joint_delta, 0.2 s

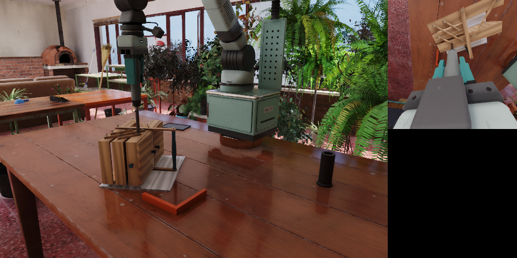R joints -5 35 -5 80 3 65 62, 549 -19 1088, 0 -1 -100, -89 -45 0, 35. Camera 1039 683 1165, -70 -66 -27, -68 73 -1

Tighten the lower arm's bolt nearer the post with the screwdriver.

R501502500503500496499465
